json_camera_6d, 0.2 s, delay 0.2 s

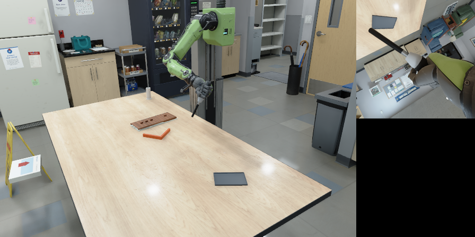R 116 -124 1298, -17 21 -96, 89 46 -6, 0, tips 35 64 103, 20 38 67, 5 37 66, -10 36 60. Base. Camera 778, -4 -92 -40
{"arm": {"position": [0.116, -0.124, 1.298], "rotation": [-0.430, 0.862, 0.268, 0.887, 0.459, -0.055], "gripper": 0.000, "thumb": [0.035, 0.064, 0.103], "index": [0.020, 0.038, 0.067], "middle": [0.005, 0.037, 0.066], "ring": [-0.010, 0.036, 0.060]}, "base": [0.000, 0.000, 0.000]}

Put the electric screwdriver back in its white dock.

{"arm": {"position": [0.093, -0.122, 1.295], "rotation": [-0.441, 0.848, 0.293, 0.879, 0.475, -0.051], "gripper": 0.000, "thumb": [0.035, 0.065, 0.101], "index": [0.021, 0.044, 0.058], "middle": [0.005, 0.047, 0.059], "ring": [-0.010, 0.043, 0.054]}, "base": [0.000, 0.000, -0.055]}
